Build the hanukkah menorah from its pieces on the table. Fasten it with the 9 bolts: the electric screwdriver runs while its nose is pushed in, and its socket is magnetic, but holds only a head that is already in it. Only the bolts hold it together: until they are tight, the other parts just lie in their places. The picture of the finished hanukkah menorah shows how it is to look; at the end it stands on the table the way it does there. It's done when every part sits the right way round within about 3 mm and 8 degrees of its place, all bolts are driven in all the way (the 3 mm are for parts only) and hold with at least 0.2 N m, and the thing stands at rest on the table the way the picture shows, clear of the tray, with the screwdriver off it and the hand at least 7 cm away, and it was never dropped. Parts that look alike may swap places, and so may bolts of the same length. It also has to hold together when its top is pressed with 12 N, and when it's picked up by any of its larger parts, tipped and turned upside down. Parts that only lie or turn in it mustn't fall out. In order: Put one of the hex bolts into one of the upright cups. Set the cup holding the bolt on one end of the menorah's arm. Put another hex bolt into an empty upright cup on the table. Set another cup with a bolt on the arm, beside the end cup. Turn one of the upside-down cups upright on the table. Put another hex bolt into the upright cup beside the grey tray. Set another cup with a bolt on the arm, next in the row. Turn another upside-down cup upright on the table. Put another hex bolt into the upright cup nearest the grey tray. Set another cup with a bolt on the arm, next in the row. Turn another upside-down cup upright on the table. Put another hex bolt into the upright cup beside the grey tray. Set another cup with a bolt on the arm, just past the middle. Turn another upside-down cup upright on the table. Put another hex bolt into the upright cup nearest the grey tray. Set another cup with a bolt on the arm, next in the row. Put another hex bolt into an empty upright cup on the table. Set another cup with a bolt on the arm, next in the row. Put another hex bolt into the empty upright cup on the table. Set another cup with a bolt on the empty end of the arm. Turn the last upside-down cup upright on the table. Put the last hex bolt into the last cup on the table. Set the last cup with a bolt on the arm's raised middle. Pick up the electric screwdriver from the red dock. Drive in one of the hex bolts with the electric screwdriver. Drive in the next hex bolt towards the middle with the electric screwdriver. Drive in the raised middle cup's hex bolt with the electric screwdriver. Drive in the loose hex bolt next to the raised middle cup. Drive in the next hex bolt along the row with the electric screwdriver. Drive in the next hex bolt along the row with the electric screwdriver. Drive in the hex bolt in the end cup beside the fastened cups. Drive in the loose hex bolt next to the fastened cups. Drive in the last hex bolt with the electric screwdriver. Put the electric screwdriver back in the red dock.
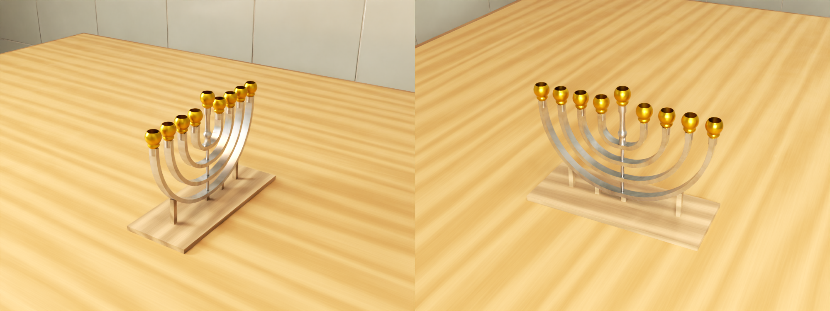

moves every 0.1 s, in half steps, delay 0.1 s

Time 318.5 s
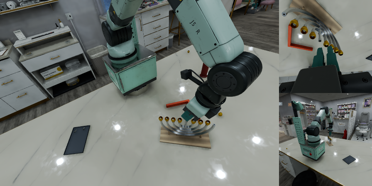C543 R524599317479594526422500438011e502490353

R429506507486556493500
R431508507486554495500
R431508507488554497500
R429510507490556497500
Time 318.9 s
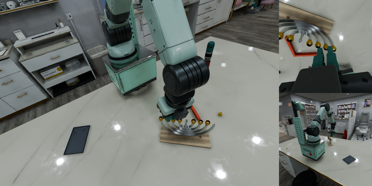C543 R509600319494597522404500473011e492482356

R429510509490556499500
R429510509492554501500
R427512511492556501500
R429512513494556502500
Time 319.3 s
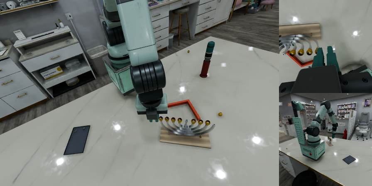C543 R494602320502599516401500514011e484478357

R431514513496556504500
R429514513496556504500
R427514515494556504500
R429514517494556504500
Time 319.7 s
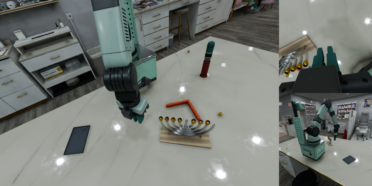C543 R479605323506599510415500553011e478476358

R429516517496558504500
R429516517498558504500
R435514515498554506500
R433514515498556506500
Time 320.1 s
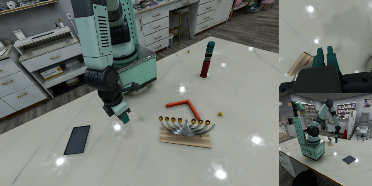C543 R465608327506600504444500583011e471475357

R437514515498556506500
R434516519500558506500
R432516519500556506500
R432518519500556506500
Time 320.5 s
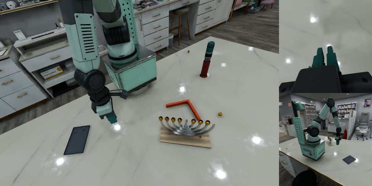C543 R451612330503600501482500598011e465477355

R435518517500556506500
R437520515502556506500
R437522515502556504500
R437522515502556504500
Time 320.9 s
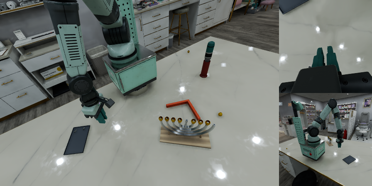C543 R437616334499600501524500597011e459480351

R437522515502556504500
R437522515502556504500
R439522517502556504500
R441522516502556504500
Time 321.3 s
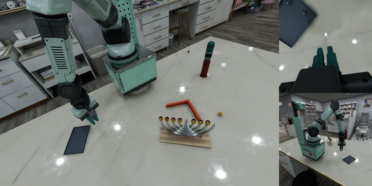C543 R423620337497600503561499579011e452485347

R441524516502558502500
R441524514502558502500
R441524514502556502500
R447524510502552502500
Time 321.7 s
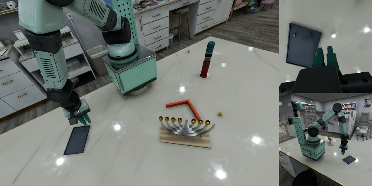C543 R411625340497600506588500547011e447493342

R453526509502546500500
R468524504502532500500
R482522501502518500500
R492516501
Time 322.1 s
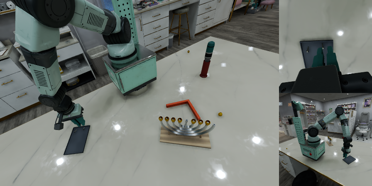C543 R401631342499600508599500517011e443501337

R498508500500502500500
R500502500
hold
hold
hold
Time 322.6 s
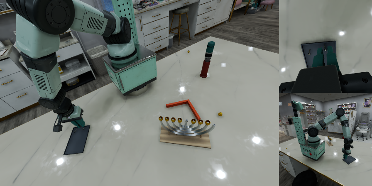C543 R400633342499600509599499513011e441504336

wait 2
R500500500502500500500
R500502500508500503500
R500502500516500503500
R500504500528498504500
R498506500536498505500
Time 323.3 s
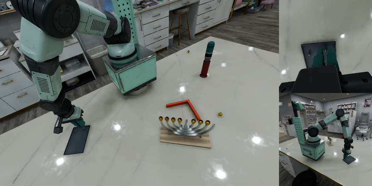C543 R400633342498599515599500513011e446507334

R498508500538500505500
R498506502540500507500
R498506502540498507500
R500508500540498505500
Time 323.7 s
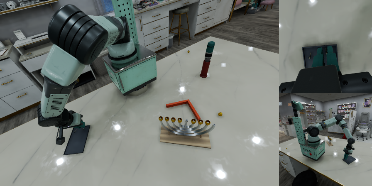C543 R399634342495591540599500514011e461523326

R500508500538500505500
R498506500538500507500
R498508498536500507500
R500512498528498504500
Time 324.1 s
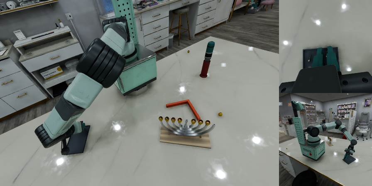C543 R399635342491576564599500514011e467541323

R500514500520500501500
R500514500510500501500
R500508500504500500500
R500502500500500500496
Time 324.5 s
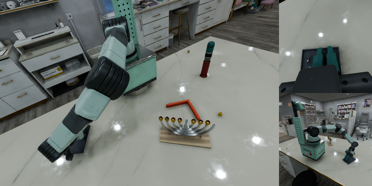C543 R399638342489565575599500514011e466551323

R500500500500500500500
hold
hold
hold
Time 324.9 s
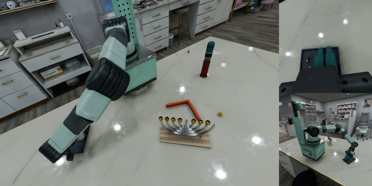C543 R399638342489564576599500515007e466552323

R500500500500500500497
hold
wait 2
Re490490499
hold
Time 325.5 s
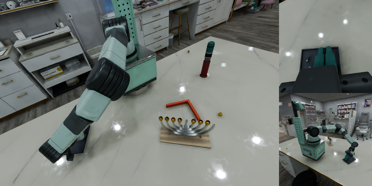C543 R399638342489564576599500515006e466552323

hold
hold
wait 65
R500494500
R504482500498498500500
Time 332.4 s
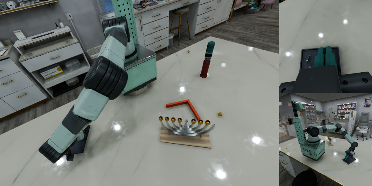C543 R399638342489564576599500515006e465550323

R520470496494492500500
R551464490488484497500
R577466486482476495500
R596470483476470494500
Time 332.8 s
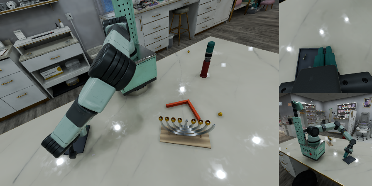C543 R406632341484569570597500523006e472543323

R604476484475468492500
R609480488477468490500
R613480490477466488500
R613480492477466486500
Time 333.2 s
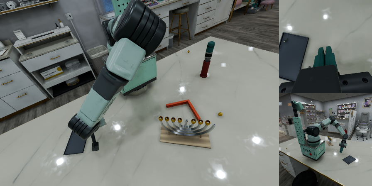C543 R428627338474581552589500545006e494524331

R609480496479466486500
R608480498481464485500
R612482500483464483500
R608484504483466483500
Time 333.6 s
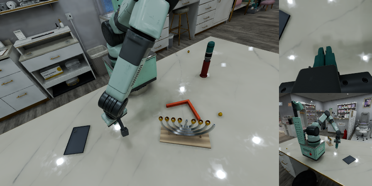C543 R452623337472591531574500567006e507506345

R610484508485464483500
R613484512487462483500
R609486516489464483500
R610488524491462483500
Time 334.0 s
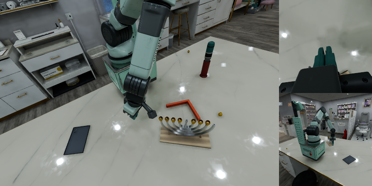C543 R476620339478596514554500584006e513492359

R606490532493462485500
R601494540495462486500
R597494545495464486500
R596492553497462486500
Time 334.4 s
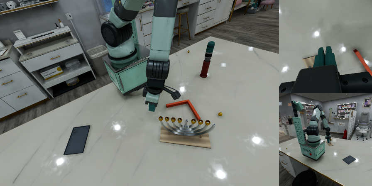C543 R498618346486599504528500596006e515484371

R594494561499462486500
R589498565499462486500
R585500571499464486500
R581500574501464486500
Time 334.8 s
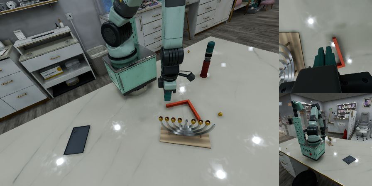C543 R517617359495600500500500600006e516480380

R576502578503462486500
R574504586503462486500
R570506587503464486500
R565504591505466486500
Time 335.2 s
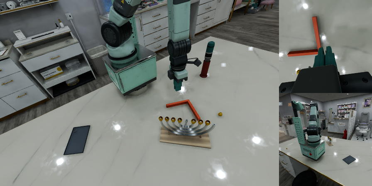C543 R534617377505600501473500596006e517478384

R560504589507468488500
R557506591507468488500
R557506595507470488500
R555506598507472488500
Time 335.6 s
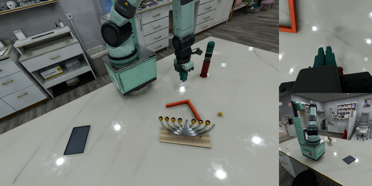C543 R546619396512599507451500587006e521480387

R549508598507472490500
R547510598507472490500
R545510600509474491500
R543508601509476491500
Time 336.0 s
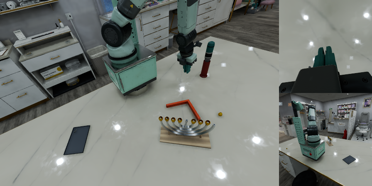C543 R557621417517597515434500575006e527484392

R541508601509476491500
R540510603509476493500
R540512607509476493500
R536512607509478493500
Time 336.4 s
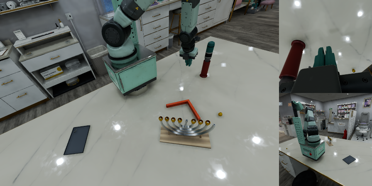C543 R566623439519595524422500562006e534490399

R532510605511480493500
R530508605511480493500
R530508605510478495500
R532508609510478495500
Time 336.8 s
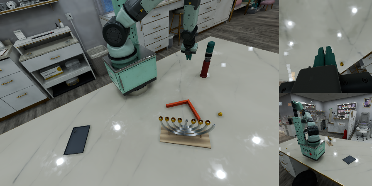C543 R572625461519592533413500550006e540497409

R534510609510478495500
R534510609510480495500
R532510607510480495500
R532510607510480497500
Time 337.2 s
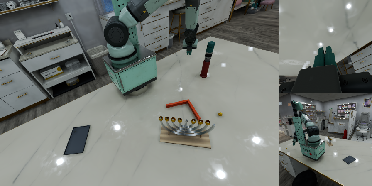C543 R579627484516589542407500535006e544504423

R529514594510480497500e510546553
R526516580508484497500
R522518558506488498500
R513516535504494498500
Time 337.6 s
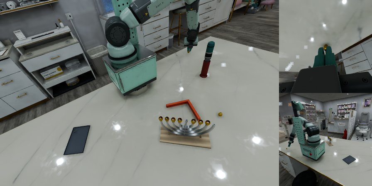C543 R585630503512586550403500523006e546513436

R507514517502498498500
hold
hold
hold
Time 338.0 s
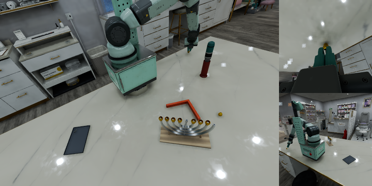C543 R587632506511585551402500521006e547517439

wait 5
R500502502
R501504508
R503506514500498502500
R505508518
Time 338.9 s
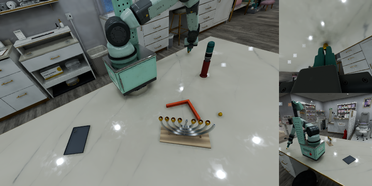C543 R587632507511585551402500521006e547518440

R505510516
R501514512
R500516504
R500516500
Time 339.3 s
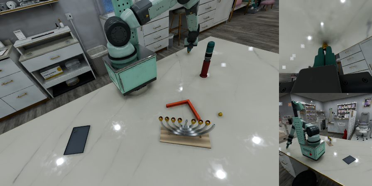C543 R587635510510585551402500520006e547520444

R502512500
hold
hold
hold
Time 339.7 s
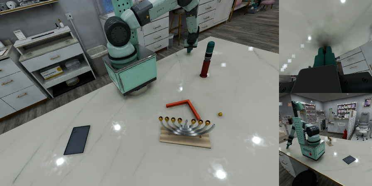C543 R587637511510585551402500520006e547523444

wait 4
R500500498
hold
R500500498
hold
hold
hold
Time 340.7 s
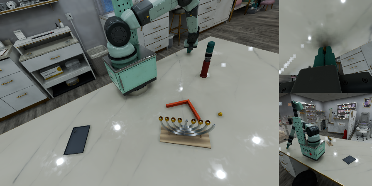C543 R587637510510585551402500520006e547523443

hold
hold
hold
hold
hold
R500500502
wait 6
R500500500500500500520
hold
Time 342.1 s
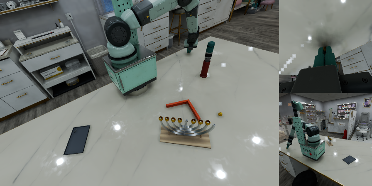C543 R587637510510585551402500520006e547523443

hold
hold
hold
R502504504
R503508512
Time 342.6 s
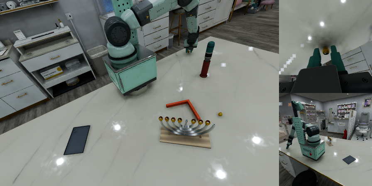C543 R587637510510585551402500520026e547523443

R503510514
R501508514500500498488
R501506510
hold
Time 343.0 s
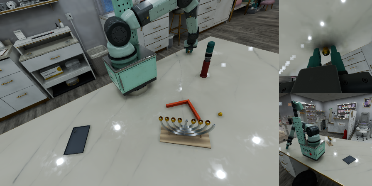C543 R588639513511585551402500520026e547525446

hold
hold
R500496500
R500492500
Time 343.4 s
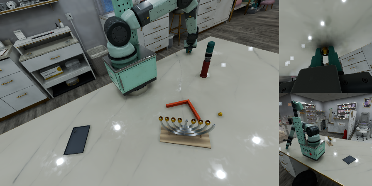C543 R588639514511585551402500520017e547525446

R500486500
R500484500
R500486500
hold
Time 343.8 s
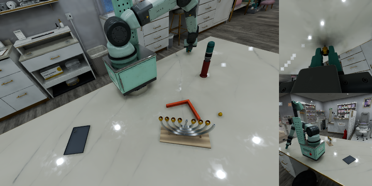C543 R588637514511585551402500520017e546523446

hold
hold
hold
hold
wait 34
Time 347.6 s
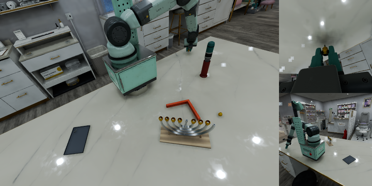C543 R588636514511585551402500520017e546522446

hold
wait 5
R500492500
R500480500
R500456500
